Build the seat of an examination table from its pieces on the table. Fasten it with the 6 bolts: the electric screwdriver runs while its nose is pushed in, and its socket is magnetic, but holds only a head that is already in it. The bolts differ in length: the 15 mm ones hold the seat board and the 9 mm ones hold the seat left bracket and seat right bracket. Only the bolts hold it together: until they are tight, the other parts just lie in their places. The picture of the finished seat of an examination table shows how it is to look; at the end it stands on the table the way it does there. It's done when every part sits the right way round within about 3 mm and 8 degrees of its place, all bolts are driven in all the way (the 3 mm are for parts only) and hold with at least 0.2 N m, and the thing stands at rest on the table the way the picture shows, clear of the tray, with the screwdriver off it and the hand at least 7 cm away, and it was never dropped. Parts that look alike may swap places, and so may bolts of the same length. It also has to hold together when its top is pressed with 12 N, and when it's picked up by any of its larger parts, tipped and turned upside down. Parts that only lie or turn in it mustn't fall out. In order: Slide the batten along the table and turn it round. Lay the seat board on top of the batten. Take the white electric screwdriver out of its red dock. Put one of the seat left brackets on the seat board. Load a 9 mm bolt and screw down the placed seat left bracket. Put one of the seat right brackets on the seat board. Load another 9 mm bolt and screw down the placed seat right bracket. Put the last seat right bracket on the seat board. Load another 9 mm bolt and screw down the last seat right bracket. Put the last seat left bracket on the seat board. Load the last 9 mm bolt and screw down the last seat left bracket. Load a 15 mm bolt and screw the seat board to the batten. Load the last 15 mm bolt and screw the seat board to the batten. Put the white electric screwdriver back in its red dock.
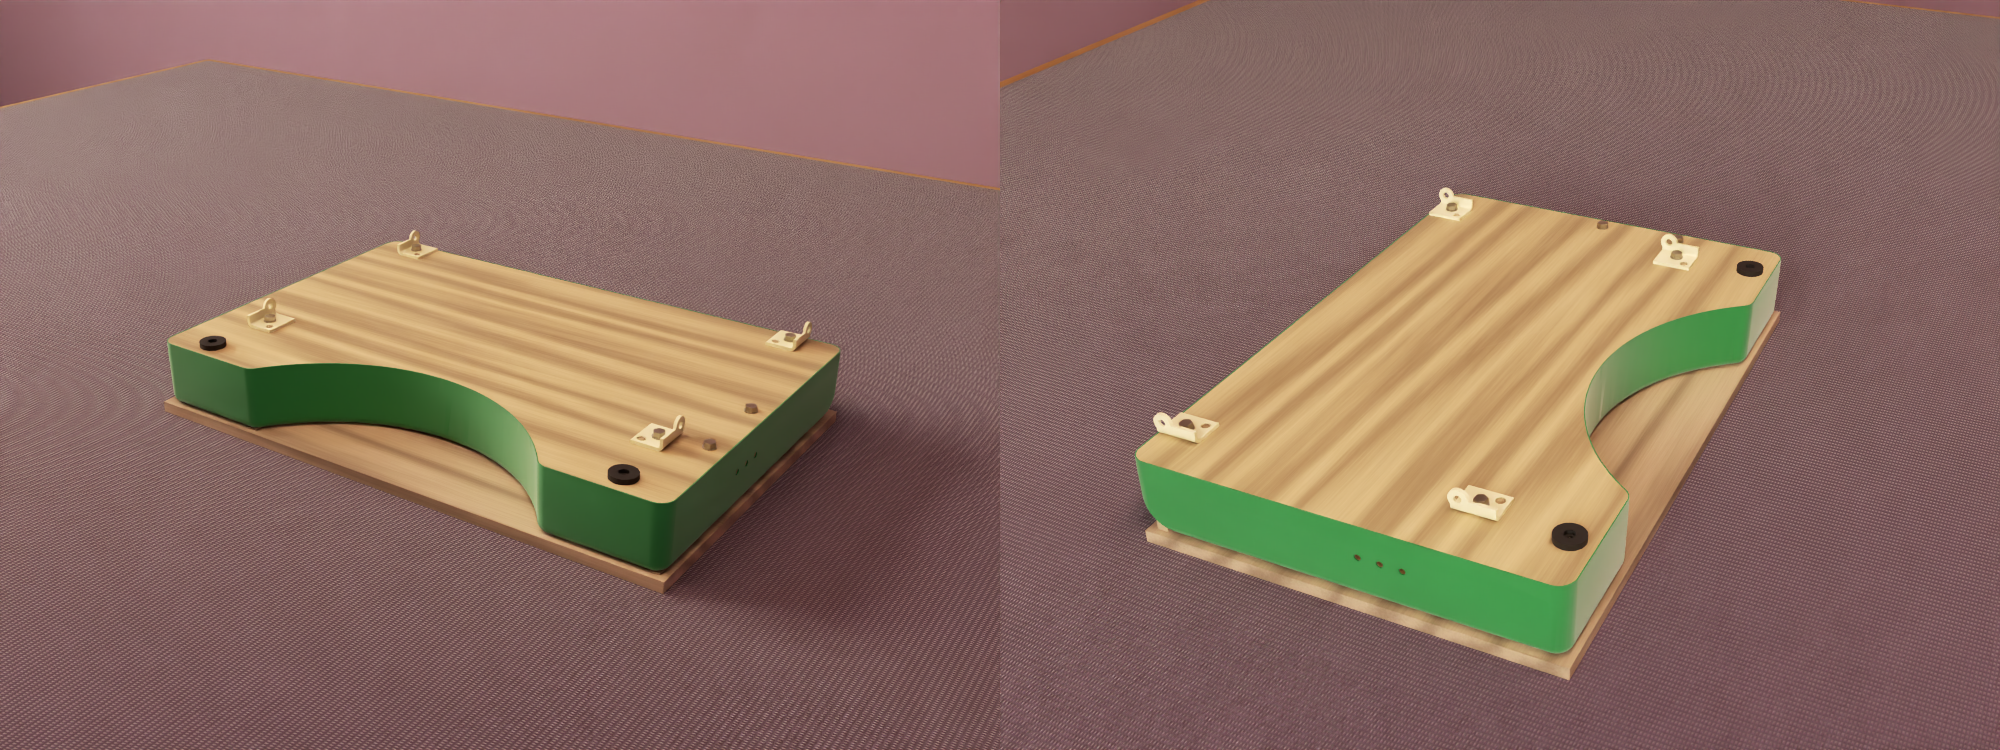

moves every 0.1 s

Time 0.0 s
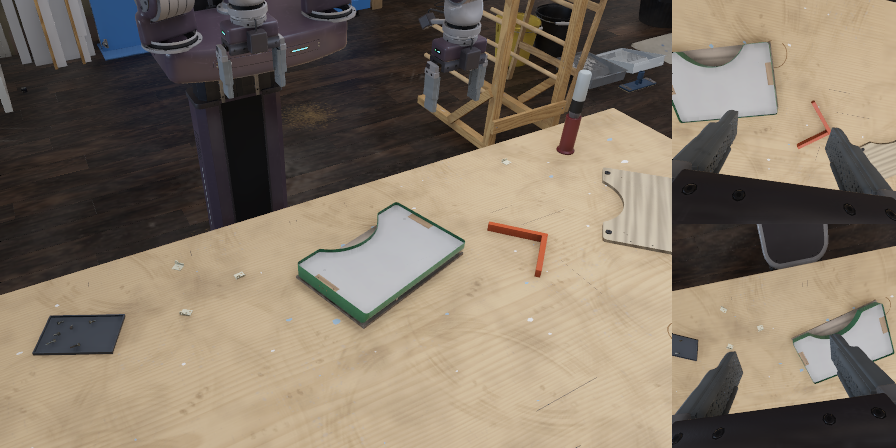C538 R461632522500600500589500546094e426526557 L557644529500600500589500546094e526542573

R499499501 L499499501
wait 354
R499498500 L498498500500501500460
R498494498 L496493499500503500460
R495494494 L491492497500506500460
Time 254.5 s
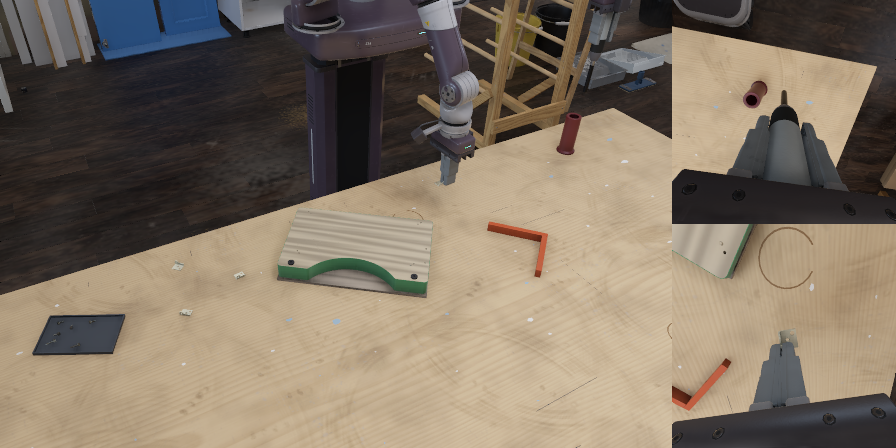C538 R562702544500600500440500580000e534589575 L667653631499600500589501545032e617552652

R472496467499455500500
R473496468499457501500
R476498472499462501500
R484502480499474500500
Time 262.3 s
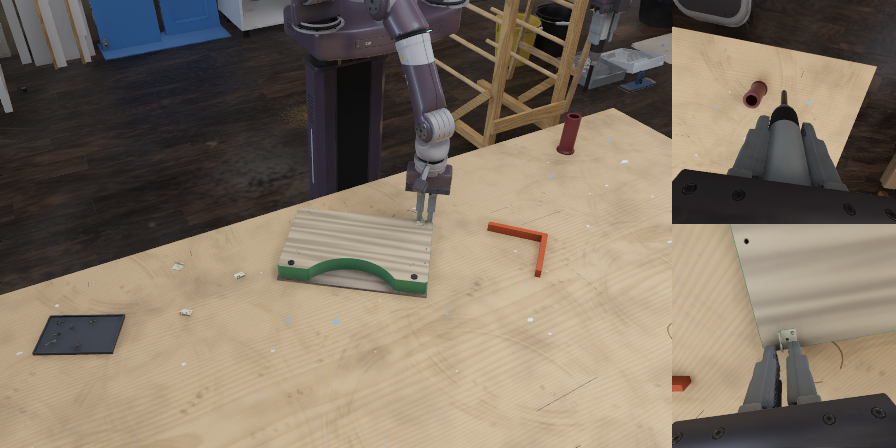C538 R549713526499600499402500518012e526602564 L667653631499600500589501545032e617552652

hold
hold
hold
hold
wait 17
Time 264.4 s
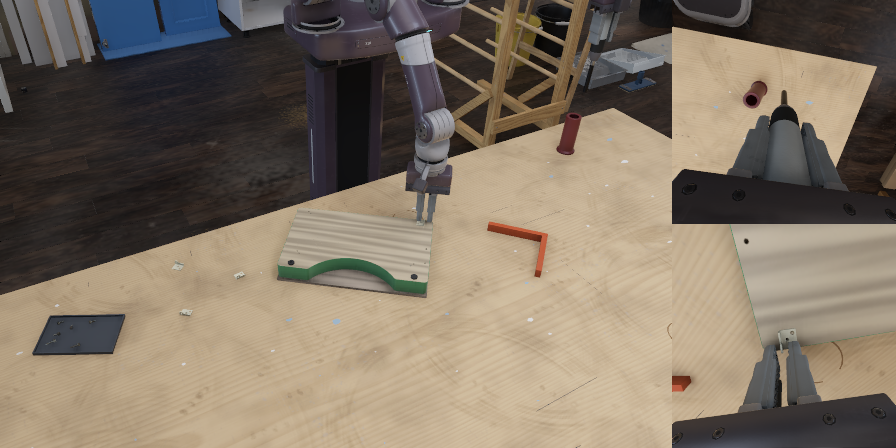C538 R549713526499600499402500517012e526602564 L667653631499600500589501545032e617552652

R498493500500501499500 L498492499
R498483500500502499540 L495483497
R490478499500513500540 L486483488
R475482500500529500540 L475492475
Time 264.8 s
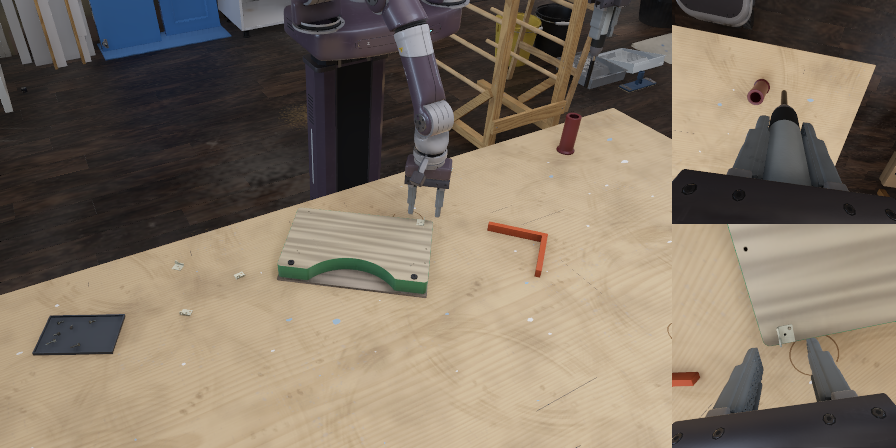C538 R547708526500600499403500526052e525596564 L665649628499600500589501545032e614550652

R462489499500539500540 L467500467
R455494498501542500521 L464502464
R453496497501542500500 L464503464
R451496496500543500500 L465502465
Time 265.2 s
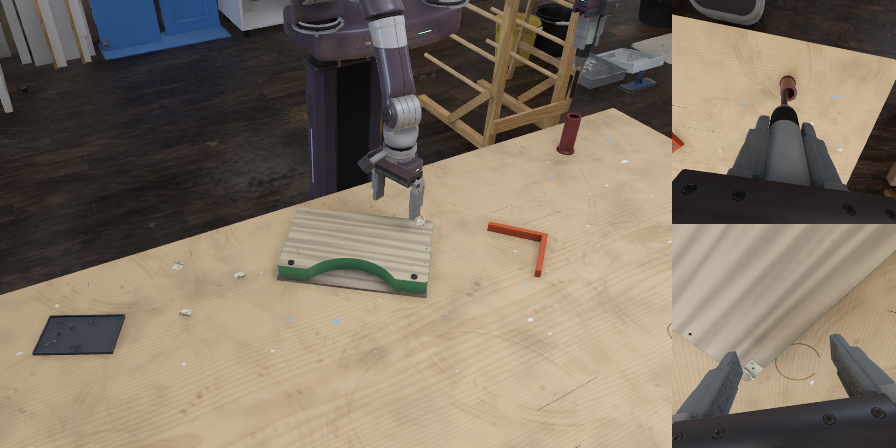C538 R529705525500600499435501576094e514590562 L651650614500600500589500545032e607548645

R452495495500543500500 L466502465
R454494497500543500500 L464503464
R455494496500543501500 L464503464
R455494495501543501500 L465502464
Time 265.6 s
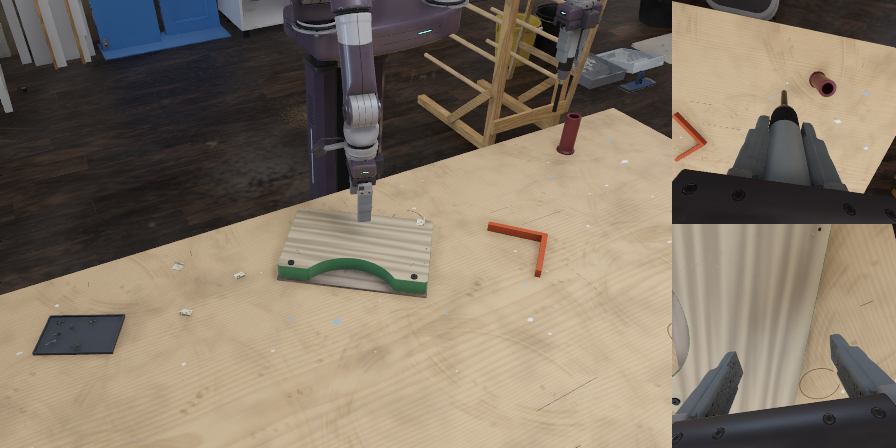C538 R510703523500600499495501600094e502586560 L636652598500600500589500545032e601549638

R455495496501542501500 L465502464
R454494496500543501500 L464501463
R453493497500543500500 L470509469
R453493496500543500500 L480520477499501500500
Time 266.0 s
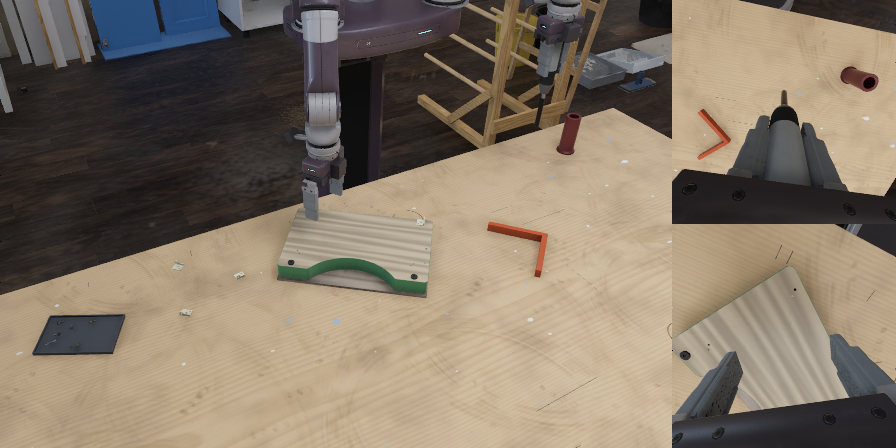C538 R490700521500600500556500583094e489584560 L621654583500600501589500545032e595552629

R454494496500542501500 L490525488
R454494497500542501500 L497520496
R454495497500543501500 L500513501
R454497496500543501500 L501506502
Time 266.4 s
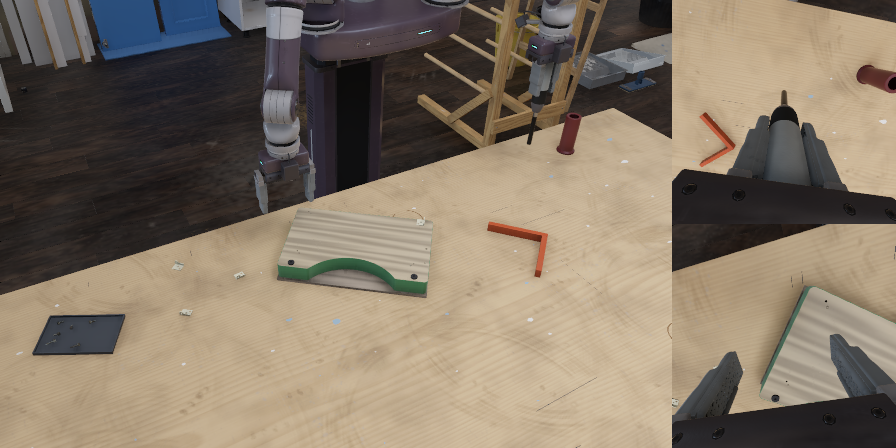C538 R470698520500600500595500532094e477584560 L619663579500600500590500544032e596556624

R457497495500540501500 L500503502
R463496497500535500500 L500500501
R472496499500527500500
R481497500500518501500
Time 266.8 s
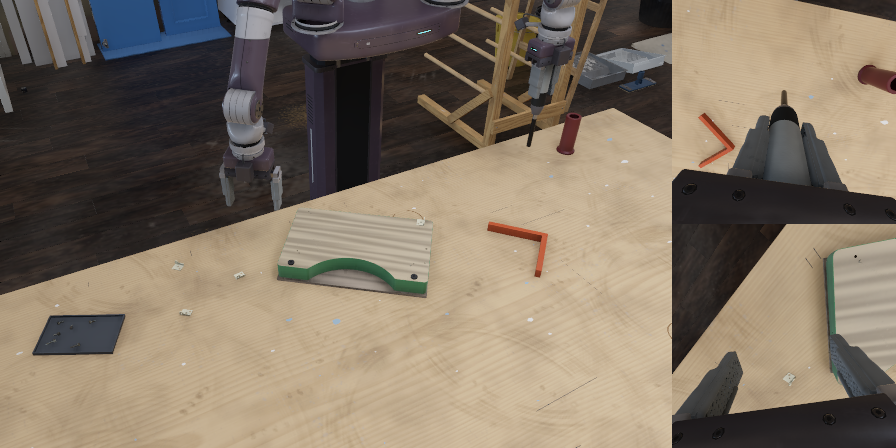C538 R454697518500600500598500480094e467586561 L618664579500600500590500544032e597557623

R488497500500511501500
R493498500500506501500
R497499501500503500500
hold
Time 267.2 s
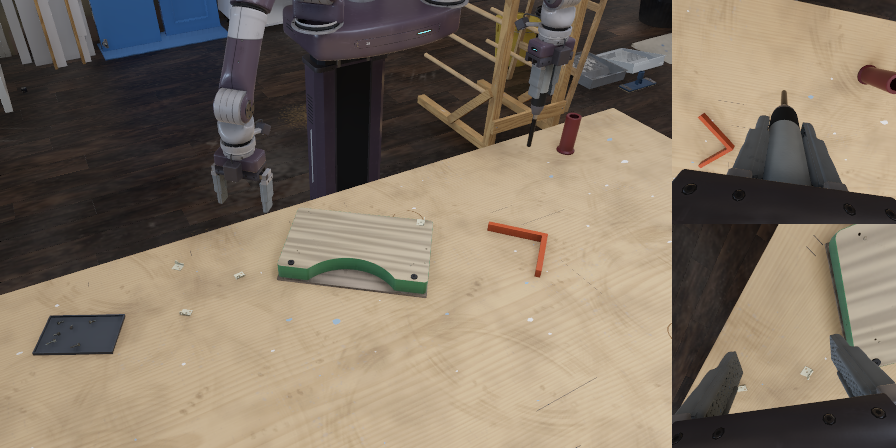C538 R450697518500600501595500468094e465587561 L619664580500600500590500544032e597557623

hold
hold
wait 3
B501495500
B504486500
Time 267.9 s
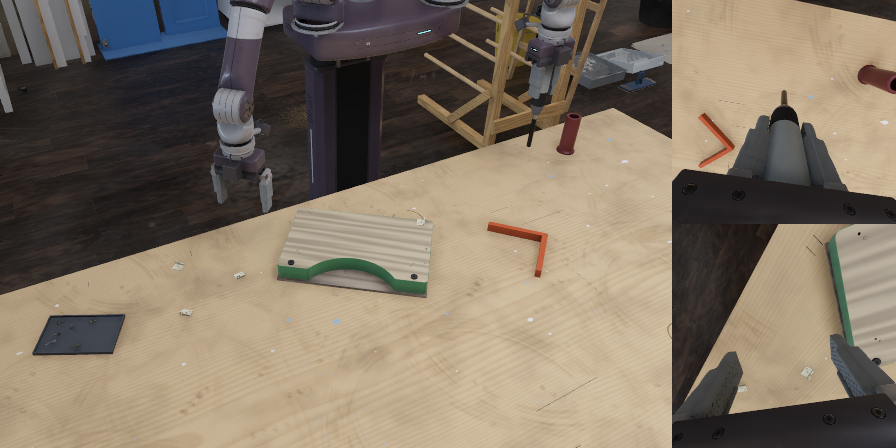C538 R450697518500600501595500468094e464587561 L618664579500600500590500544032e596557623

B506476500
R497502498500500500500 B508467500
B511459500
B513451500
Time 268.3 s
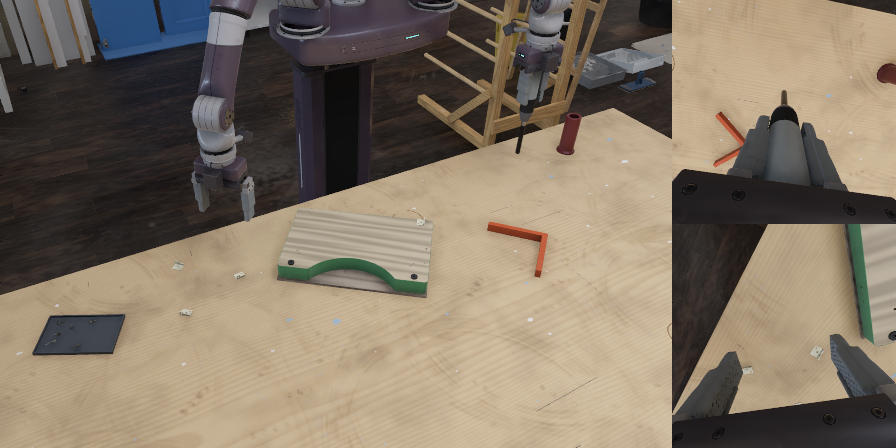C538 R439697508499600500595501468094e454587551 L608664570500600500590500544032e586557614

B514445501
R499499501 B515441501
B517437500
B517434500
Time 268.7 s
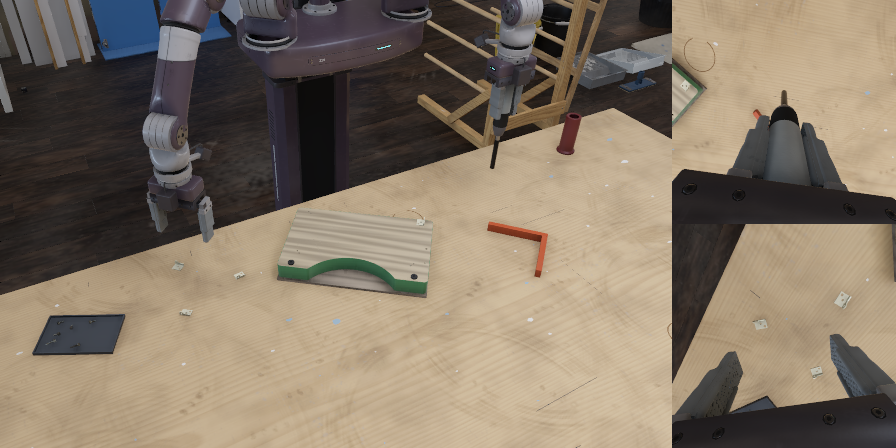C538 R420697491499600500595501468094e435587534 L588664553500600500590500544032e566557596

B517433500
B517434500
B517438500
B516441500
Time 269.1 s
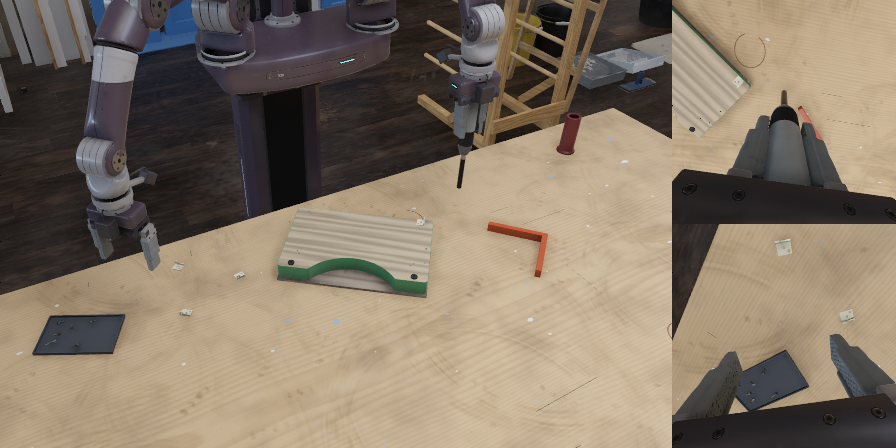C538 R397697471500600501595500468094e413587515 L566664533500600500590500544032e544557577

B514447501
B512454501
B510462500
B507470500
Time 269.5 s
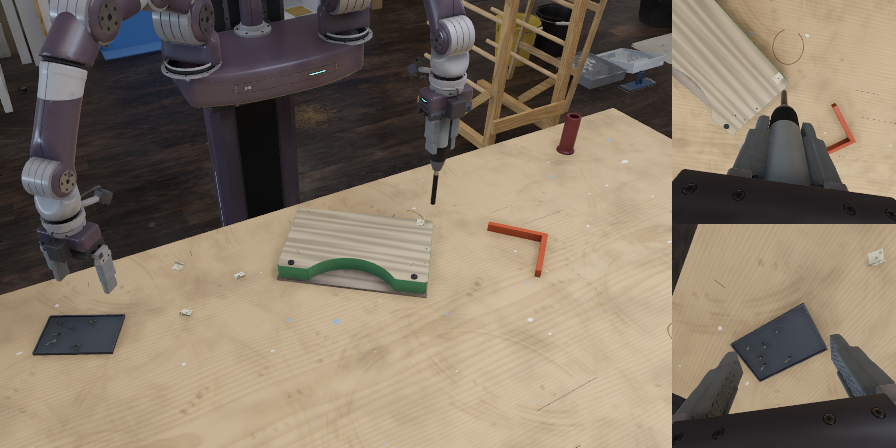C538 R382697457500600501595500468094e397587500 L550664519500600500589500545032e529557563

B505480500
B503490500
hold
hold
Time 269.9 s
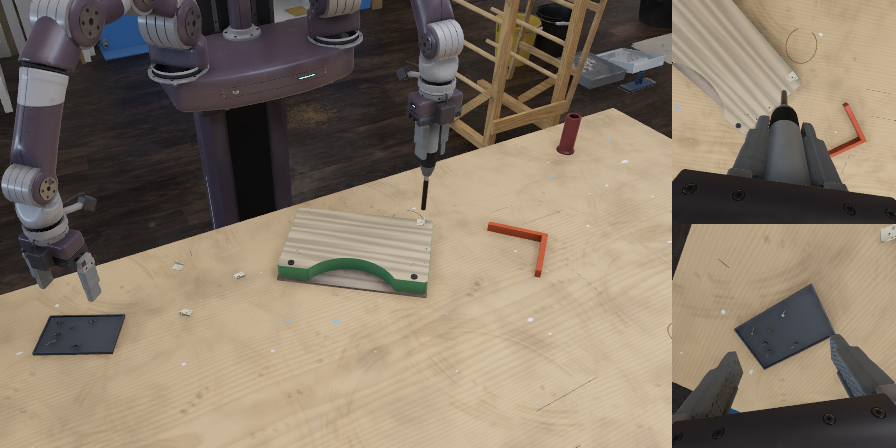C538 R378697453500600501595501468094e393586497 L546664515500600500589500545032e524557559

hold
hold
hold
hold
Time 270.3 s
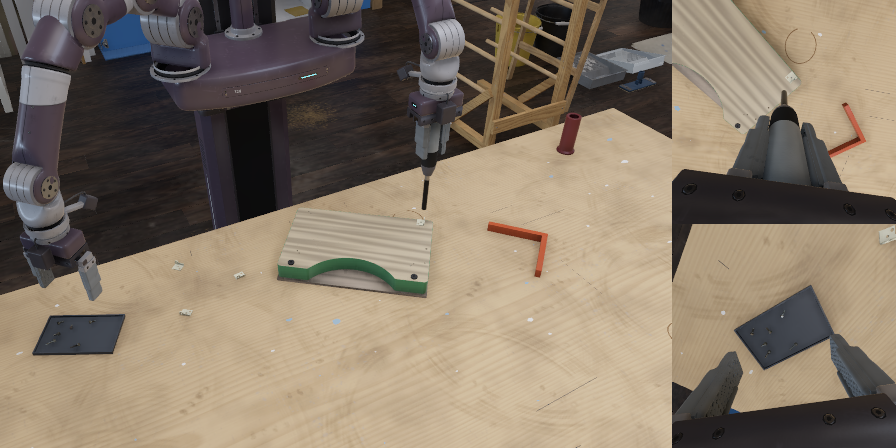C538 R378697453500600501595501468094e393587497 L546664515500600500589500545032e524557559

hold
hold
hold
hold
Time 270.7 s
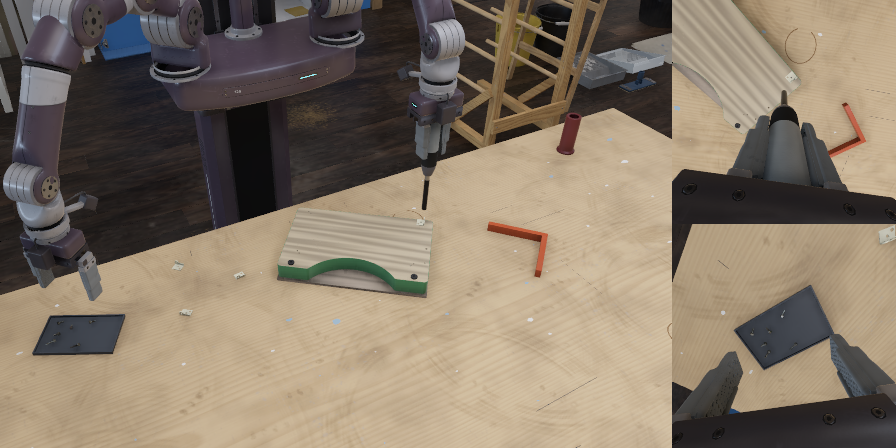C538 R378697453500600500595501468094e393587497 L546664516500600500589500545032e524557559

hold
hold
hold
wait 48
R500499501500501500460
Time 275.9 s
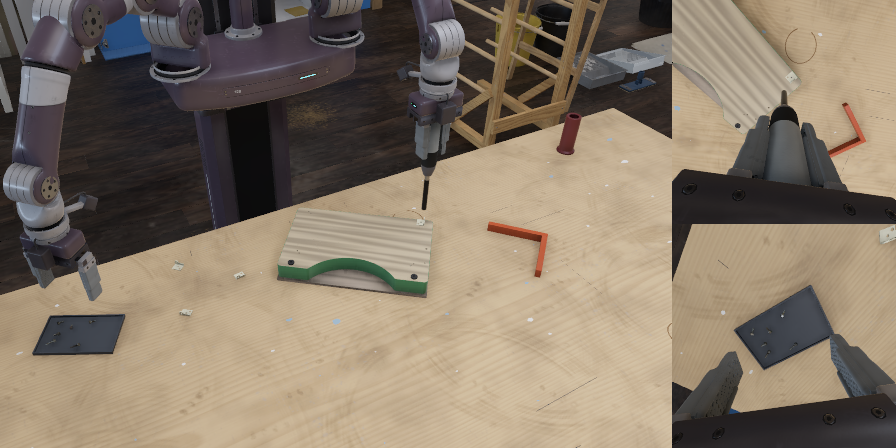C538 R378697453500600501595501468094e393587497 L546664515500600500589500545032e524557559

R500500502500508500460
R499502503501517501460
R497504503502527502460
R496505503503536502466
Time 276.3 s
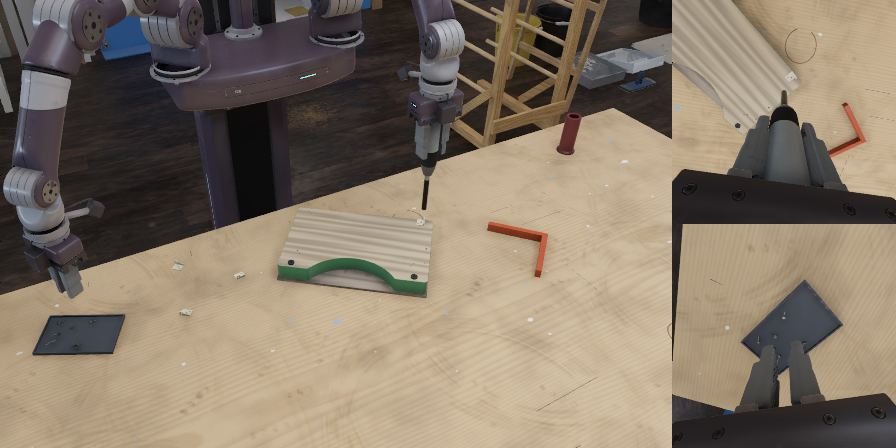C538 R377699454498600503581503441012e393588496 L546664515500600500589500545032e524557559

R495506503502541502500
R495507504502542503500
R495506504502542504500
R496506504502542505500
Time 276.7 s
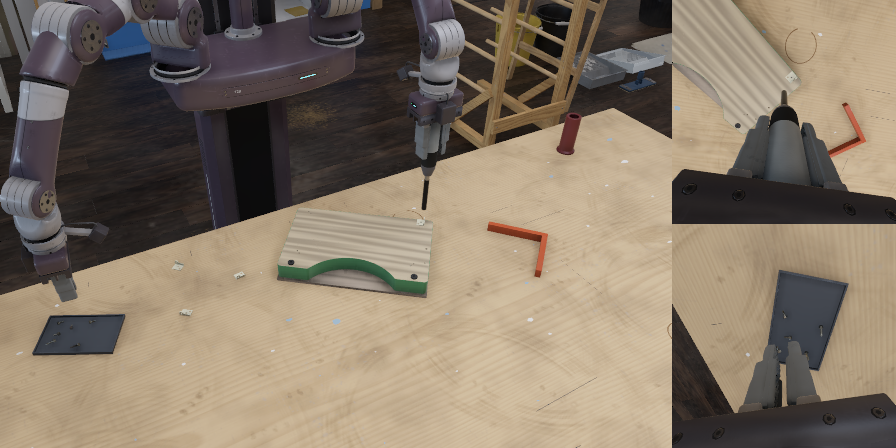C538 R375702455497600508530508405012e392592495 L546664515500600500589500545032e524557559

R496506504502541505500
R496505503502541505500
R496505503501542506500
R496506503501542507500
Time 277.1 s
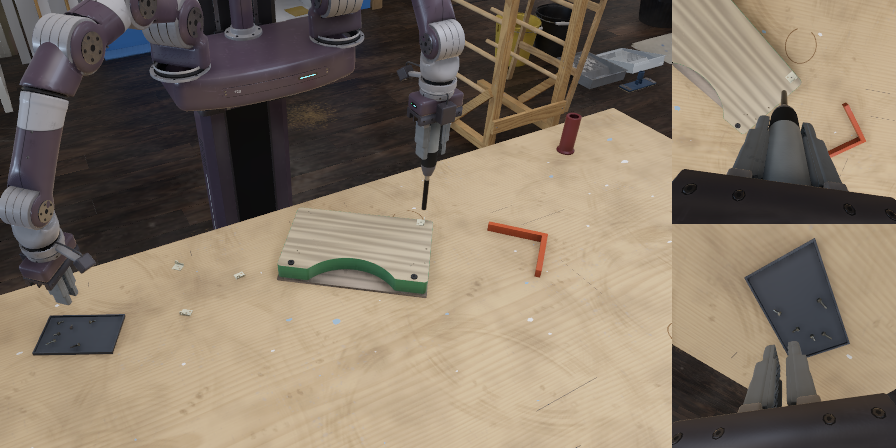C538 R373705456496599513468511406012e391597493 L546664515500600500589500545032e524557559

R495506504501541507500
R495505504501541507500
R496506504501541508500
R497507504500540508500
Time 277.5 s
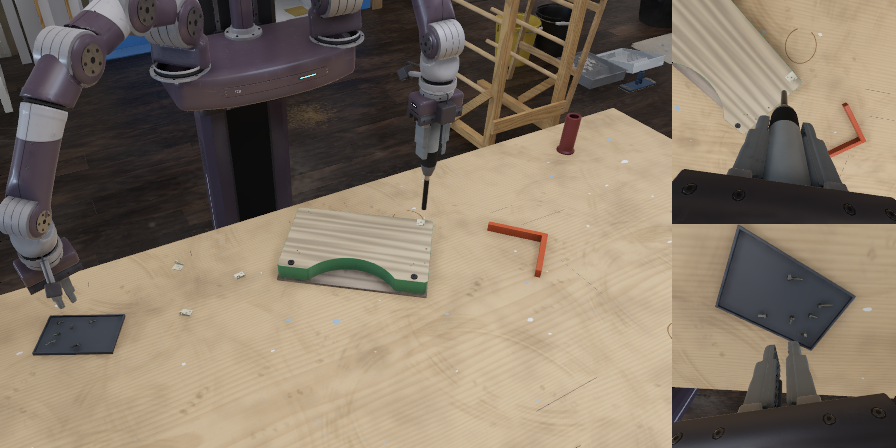C538 R371708457495598518418506443012e390601493 L546664515500600500589500545032e524557559

R497509503500533507500
R497513502500524506500
R498515501500514504500
R499514501
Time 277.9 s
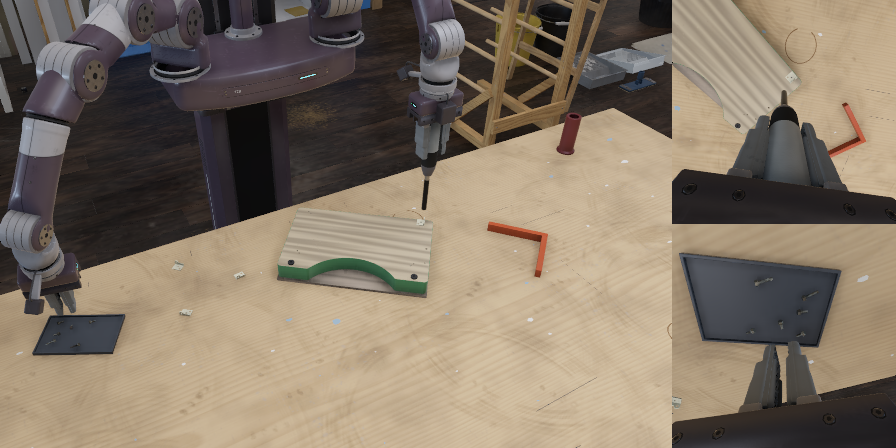C538 R370714458494598521404500471012e390608492 L546664515500600500589500545032e524557559

R500509501
R500505502
hold
R500500501
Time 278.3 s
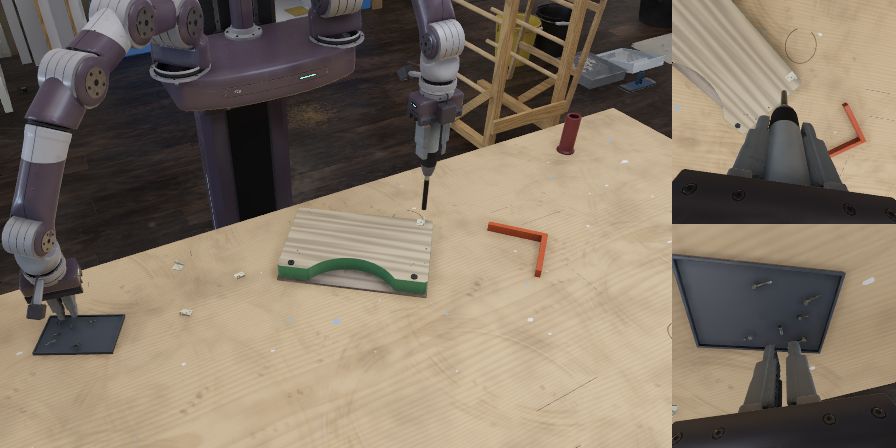C538 R369717458494598520404500471012e390611492 L546664515500600500589500545032e524557559

R501499501
hold
hold
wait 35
R500502501500501500497
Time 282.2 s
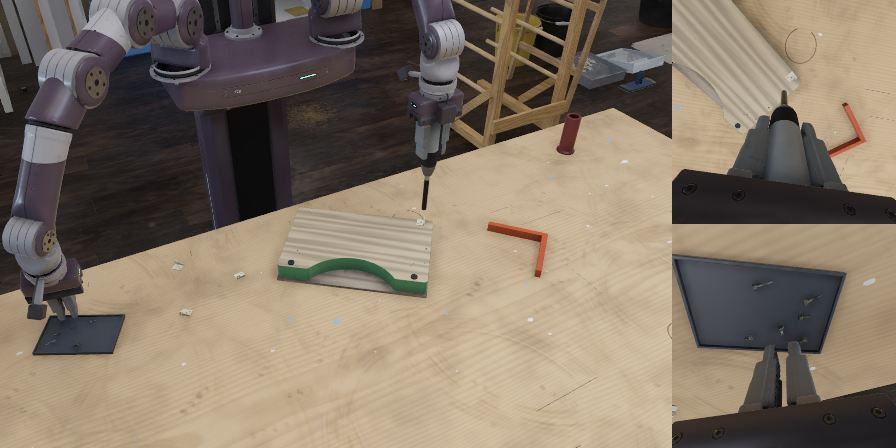C538 R370717458494598520404500470012e390611492 L546664515500600500589500545032e524557559

R500509501500502500506
R500512501499502500500
R500510502499502500500
R500506501
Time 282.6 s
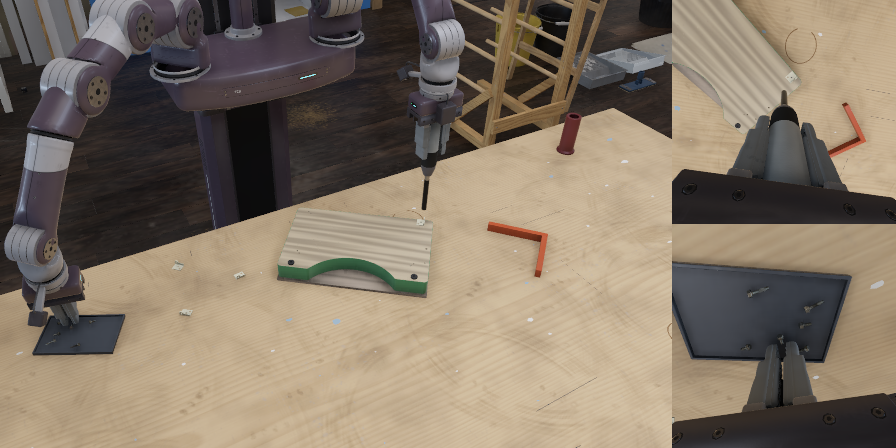C538 R369721458494598520404500473008e389615492 L546664515500600500589500545032e524557559

R500504501
R501502501
hold
R501500501500500500492
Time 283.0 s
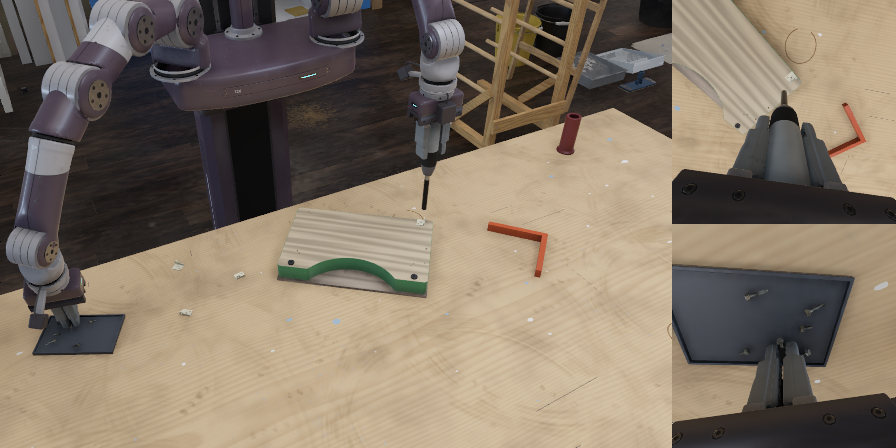C538 R369723458494598520404500474008e389617492 L546664516500600500589500545032e524557559

hold
hold
hold
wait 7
R500491502 L493499499497500502500
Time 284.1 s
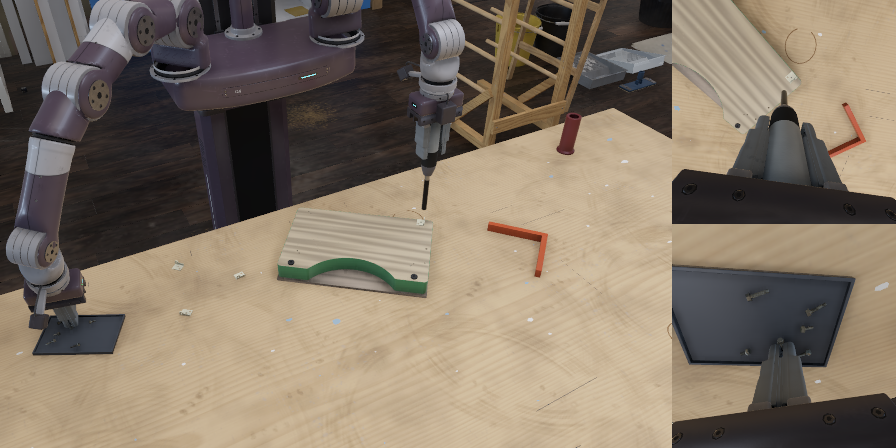C538 R370723457494598520404500474002e390617491 L546664516500600500589500545032e524557559

R500479502 L484499496494500505500
R508469504500496498500 L473498493491500508500
R521467508500491495500 L465497491488500511500
R536475512501487491500 L461497490487500512500
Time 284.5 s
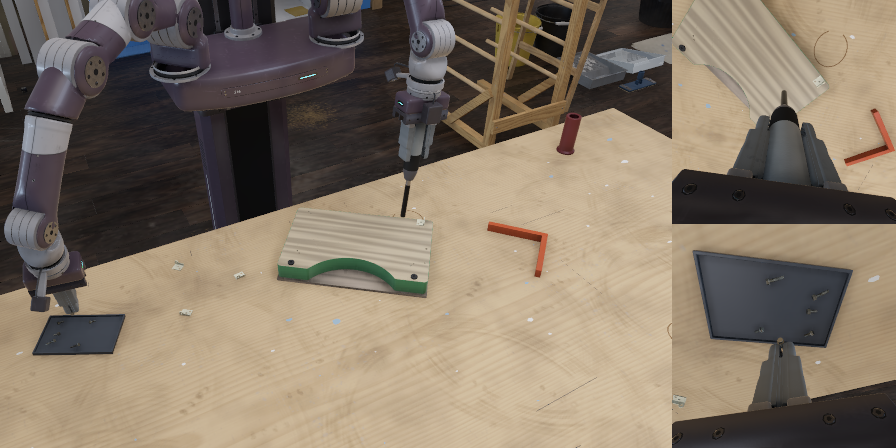C538 R374712459496598519406502467002e391604492 L535664512489599488589515544032e522555561

R547487514501483489500 L461497488486499512500
R552495515500481488500 L461497488486499512500
R553498514499481488500 L463497490487500512500
R553499514499481487500 L468499490488500511500
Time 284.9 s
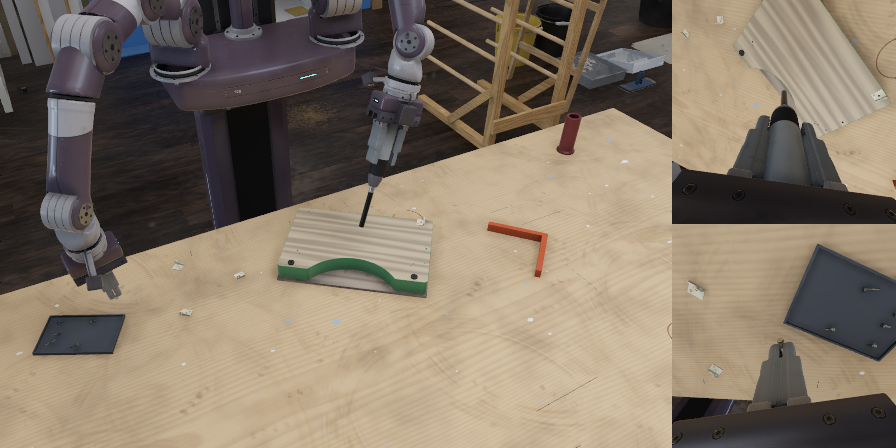C538 R395709464506598519419516444002e400596493 L519664507473591469584538540032e518556564

R553498514498481487500 L476503491489500510500
R553498513497481488500 L485505493492500507500
R553497512497481488500 L492504495494500505500
R553496513496481487500 L496503497496500503500
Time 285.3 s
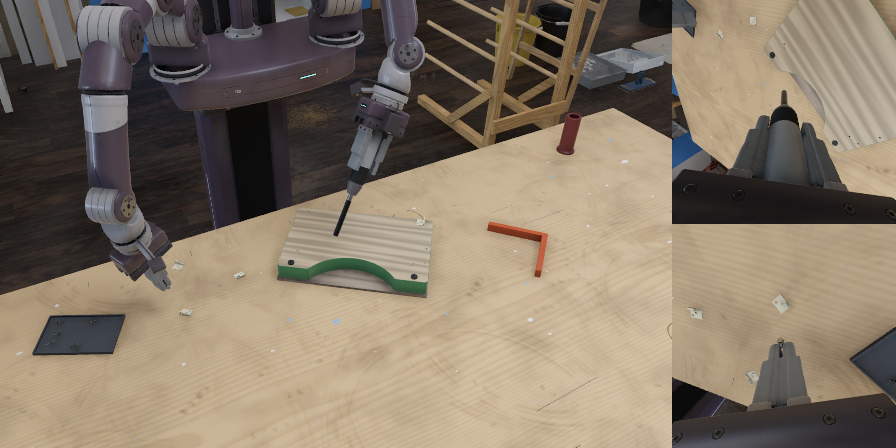C538 R417709469517597519442525423002e410593493 L511667503464584459579551534032e518561563

R553495513495481487500 L498502499498500502500
R553494513495481488500 L499500500
R553494513495481488500
R553495513494482487500 L500498502499500500500
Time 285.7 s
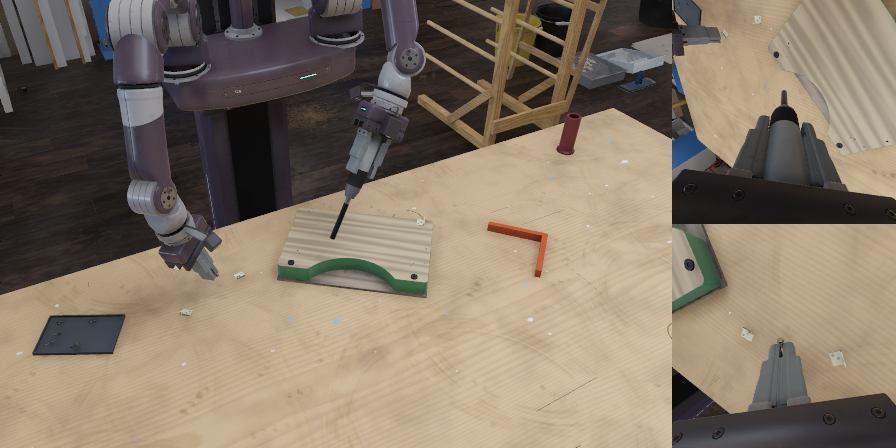C538 R440707473528594518470526408002e421591496 L510668502462582458578553534032e518562563

R554496513493482487500
R553496515492482487500
R552496516492482487500
R552496515492482488500
